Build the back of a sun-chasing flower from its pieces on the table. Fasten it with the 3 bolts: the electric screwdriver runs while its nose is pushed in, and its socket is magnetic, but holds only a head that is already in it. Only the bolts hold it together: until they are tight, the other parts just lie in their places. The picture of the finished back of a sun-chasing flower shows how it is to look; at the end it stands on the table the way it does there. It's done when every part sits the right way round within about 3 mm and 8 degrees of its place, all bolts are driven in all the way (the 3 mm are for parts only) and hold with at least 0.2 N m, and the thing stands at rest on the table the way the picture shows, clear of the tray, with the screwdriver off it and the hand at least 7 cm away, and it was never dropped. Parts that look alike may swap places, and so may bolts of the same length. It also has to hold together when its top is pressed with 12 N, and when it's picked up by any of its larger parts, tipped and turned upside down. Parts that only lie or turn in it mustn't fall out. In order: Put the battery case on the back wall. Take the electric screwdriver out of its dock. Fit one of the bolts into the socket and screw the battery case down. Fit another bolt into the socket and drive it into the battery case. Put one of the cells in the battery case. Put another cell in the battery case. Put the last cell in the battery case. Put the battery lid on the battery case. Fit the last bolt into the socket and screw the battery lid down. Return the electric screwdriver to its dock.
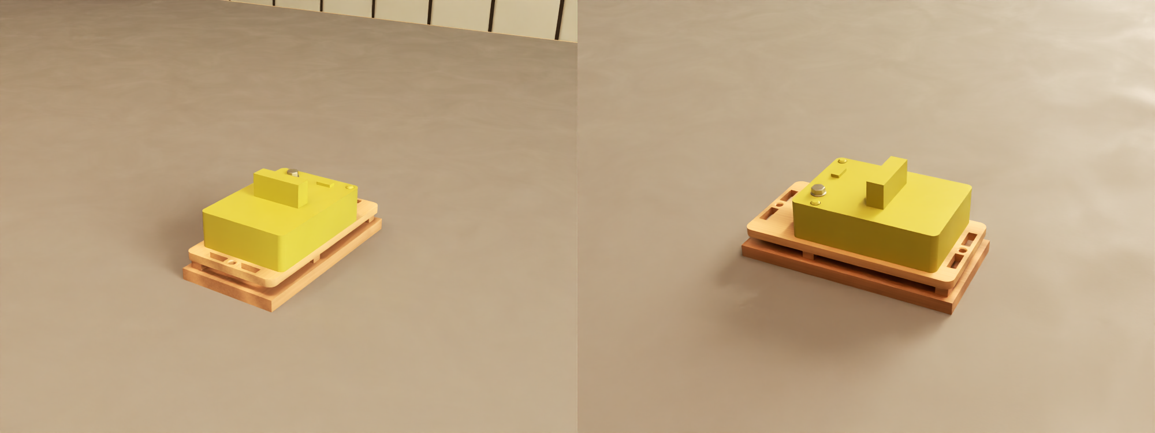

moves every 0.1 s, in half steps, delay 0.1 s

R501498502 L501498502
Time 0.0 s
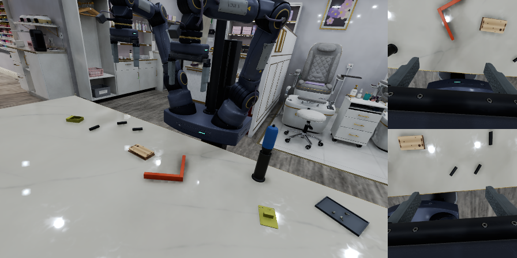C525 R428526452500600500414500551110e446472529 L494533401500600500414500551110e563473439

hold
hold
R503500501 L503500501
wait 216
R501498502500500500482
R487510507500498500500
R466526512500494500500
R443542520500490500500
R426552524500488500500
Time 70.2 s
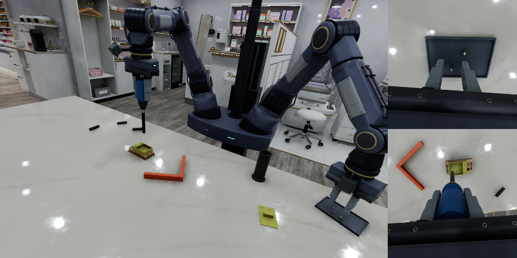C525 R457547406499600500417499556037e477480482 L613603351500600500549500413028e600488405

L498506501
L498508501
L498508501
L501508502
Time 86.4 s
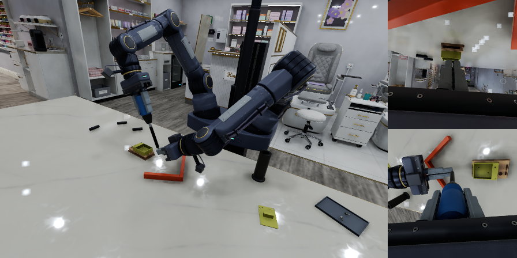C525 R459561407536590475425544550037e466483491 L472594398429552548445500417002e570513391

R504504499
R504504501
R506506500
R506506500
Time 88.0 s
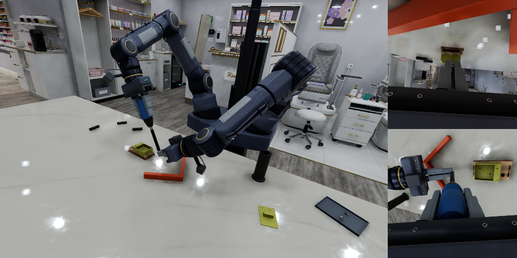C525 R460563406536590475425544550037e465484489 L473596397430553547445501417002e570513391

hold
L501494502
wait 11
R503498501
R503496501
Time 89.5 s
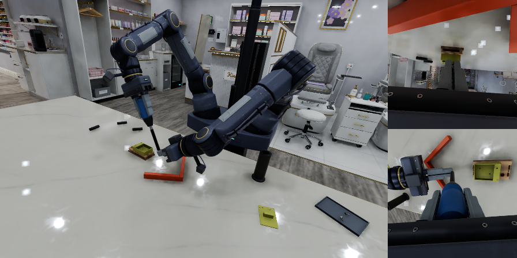C525 R460563406536590475425544550037e466484490 L473596397430553547445501417002e570512391

R503494501 L501496502501500502514
L501498502501500502506
hold
hold
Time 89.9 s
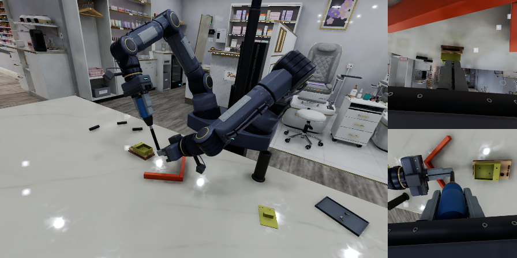C525 R460563406536590475425544550037e466483490 L473595397429553547445500417002e570513391

R499492503
R494480506
R489468510
R489464510
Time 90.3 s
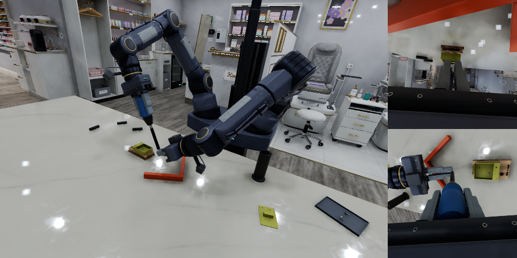C525 R460562406536590475425544550037e466483490 L473595397429553547445500417006e570513391

R491470510 L503500501500500500534
hold
R499494503
L502498499
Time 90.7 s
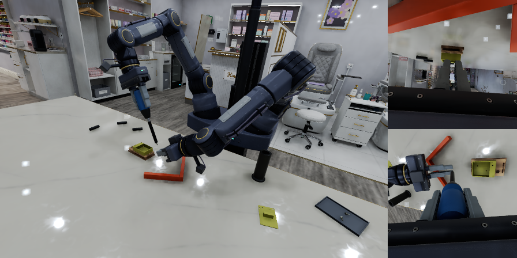C525 R457556408536590475425544550037e466482492 L473595398429553547445501417014e570513391

hold
hold
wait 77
L501498502500500500534
R502496499504500505500
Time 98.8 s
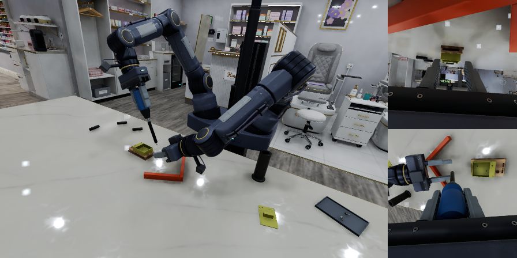C525 R457557408536590475425544550037e466482492 L473595397429553547445501417040e570513391

R502494499508500512500
R501492497514500523500
R501494497520500533500
R502498495526500538500 L491502510497500499500
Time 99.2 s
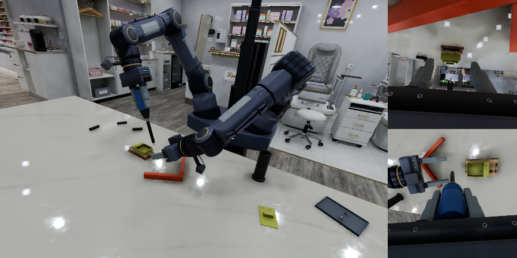C525 R457556407526595482421531553037e468482490 L473595397429553547445501417068e570513391

R502504495526500538500 L473504520497500497500
R501518496521498529500 L451510536496500495500
R500532500513498519500 L439514545494500496500
R501538502506500511500 L444520541494500496500
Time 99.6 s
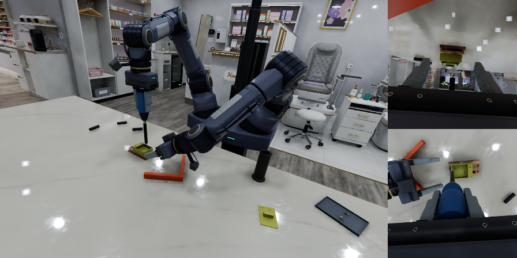C525 R457559406503600498417503555037e475481482 L466597402431555546444500417074e565513393

R501536502 L463524528
R503522501 L481526513
L489526510500500500460
L494516506500500500460
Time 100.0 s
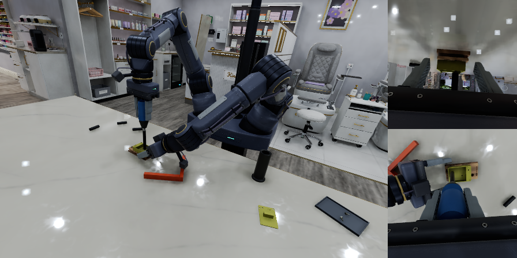C525 R457566406500600500417500555037e475482479 L458602407432557545444500417074e557517395

R501496502 L499506503500500500460
hold
L503498501500500500460
L503498501500500500460
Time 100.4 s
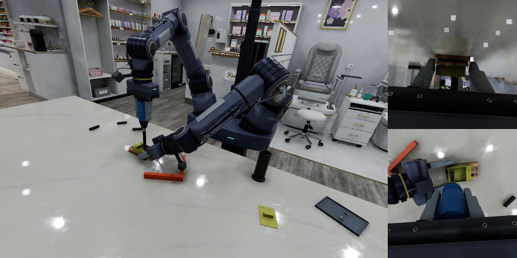C525 R457566406500600500417500555037e475482479 L458604408432557545444500417052e555519395

L501498502500500500490
L501498502500500500490
L501498502500500500490
L503498501
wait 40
R501498502
R499502504
R499504504
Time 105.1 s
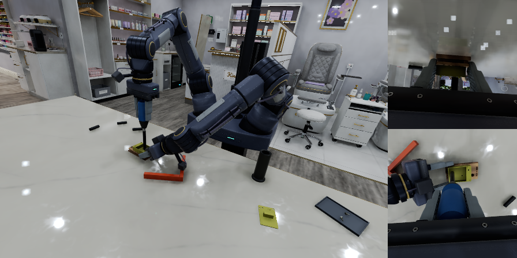C525 R457566406500600500417500555037e475482479 L458604408432558545444500417051e555518395

R501504502
R503504501
R503506501
R503506501
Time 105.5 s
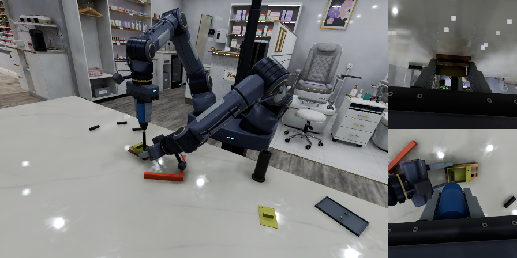C525 R457567407500600500417500555037e475483479 L458604408432558545444500417051e555518395

R503504501
R503504501
R503496501
hold
hold
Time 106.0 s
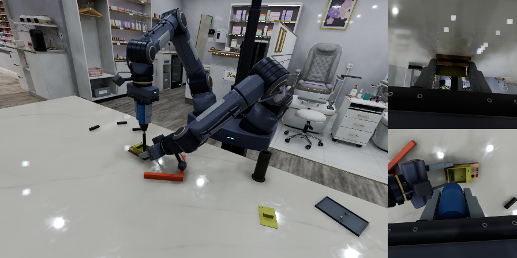C525 R457568406500600500417500555037e475483478 L458604408432558545444500417051e555518395

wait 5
R501498502
R501502502
R503508501
R503512501
hold
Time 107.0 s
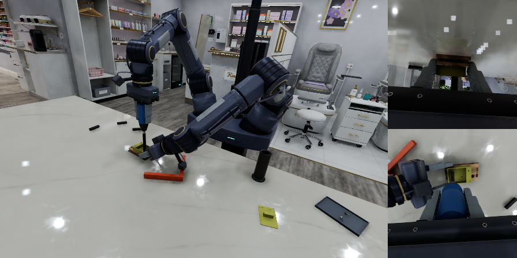C525 R457569407500600500417500555037e474483478 L458604408432558545444500417051e555518395

R503508501
R501508502
R501510502
hold
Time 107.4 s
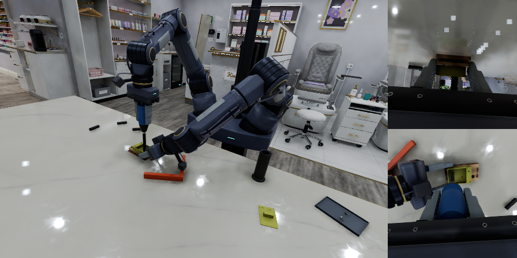C525 R457569406499600500417500555037e474483478 L458604408432558545444500417051e555519395

R503510501
hold
hold
hold
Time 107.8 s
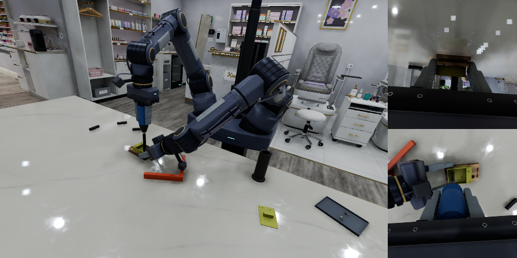C525 R457570406499600500417500555037e474483478 L458604408432558545444500417051e555519395

R501510502
hold
R503510501
R503510501
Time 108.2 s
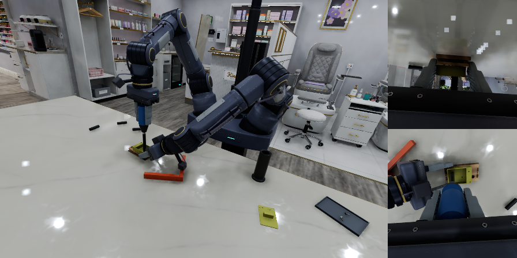C525 R457570406500600500417500555037e474483478 L458604408432558545444500417051e555519395

hold
hold
R501510502
hold
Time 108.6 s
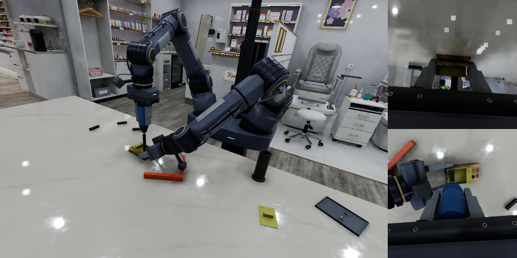C525 R457570406499600500417500555037e474483478 L458604408432558545444500417051e555519395

R503510501
R503510501
hold
hold
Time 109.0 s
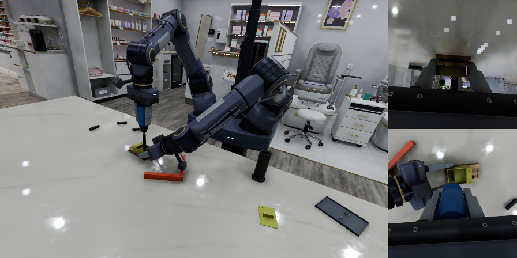C525 R457570406499600500417500555037e474483478 L458604408432558545444500417051e555519395

R501510502
hold
hold
R503510501
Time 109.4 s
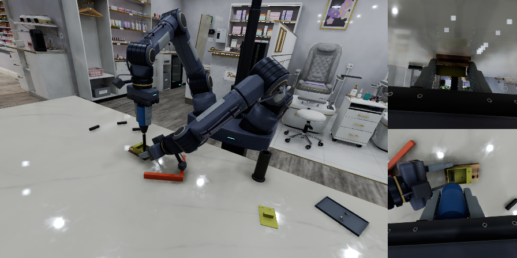C525 R457570406500600500417500555037e474483478 L458604408432558545444500417051e555519395

hold
R503510501
hold
hold
